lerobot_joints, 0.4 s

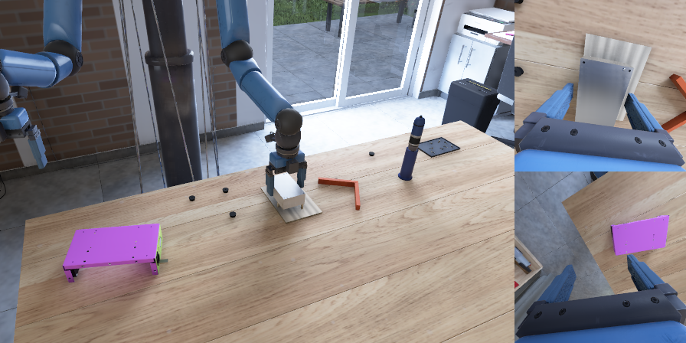R joints 9 25 88 0 -113 -9, 567 -295 1063, 0 0 -100, 0 100 0, 94. L joints 23 2 75 0 -78 -7, 404 355 821, 0 0 -100, -28 96 0, 94. Torso joints 845. Base. Camera 1364 148 1547, -82 10 -56, 12 99 0
{"right_j1.pos": 9.2, "right_j2.pos": 24.9, "right_j3.pos": 88.3, "right_j4.pos": 0.0, "right_j5.pos": -113.2, "right_j6.pos": -9.2, "right_grip.pos": 100, "left_j1.pos": 23.3, "left_j2.pos": 2.3, "left_j3.pos": 75.5, "left_j4.pos": 0.1, "left_j5.pos": -77.9, "left_j6.pos": -7.0, "left_grip.pos": 100, "t1.pos": 845.0, "forward.pos": 0.0, "left.pos": 0.0, "turn_left.pos": 0.0}

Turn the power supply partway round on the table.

{"right_j1.pos": 9.2, "right_j2.pos": 24.9, "right_j3.pos": 88.3, "right_j4.pos": 0.0, "right_j5.pos": -113.2, "right_j6.pos": -9.2, "right_grip.pos": 100, "left_j1.pos": 23.4, "left_j2.pos": 2.4, "left_j3.pos": 74.6, "left_j4.pos": 0.1, "left_j5.pos": -77.0, "left_j6.pos": -7.1, "left_grip.pos": 57, "t1.pos": 845.0, "forward.pos": 0.0, "left.pos": -0.1, "turn_left.pos": 0.0}
